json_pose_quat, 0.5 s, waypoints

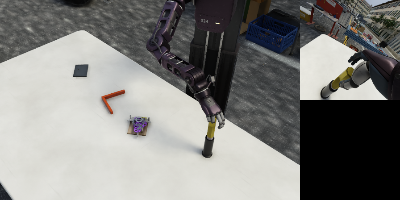R 541 151 213, -2 19 -98, 62 78 13, 57, tips 13 4 104, 20 74 105, 5 74 105, -8 34 55, -18 33 50. Base. Camera 1515 258 1164, -69 -28 -66, -38 93 1
{"arm": {"position": [0.541, 0.151, 0.213], "rotation": [0.042, -0.324, -0.941, -0.085], "gripper": 0.057, "thumb": [0.013, 0.004, 0.104], "index": [0.020, 0.074, 0.105], "middle": [0.005, 0.074, 0.105], "ring": [-0.008, 0.034, 0.055], "little": [-0.018, 0.033, 0.050]}, "base": [0.000, 0.000, 0.000]}

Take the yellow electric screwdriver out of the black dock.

{"arm": {"position": [0.540, 0.152, 0.243], "rotation": [0.042, -0.323, -0.942, -0.084], "gripper": 0.056, "ring": [-0.008, 0.033, 0.056]}}
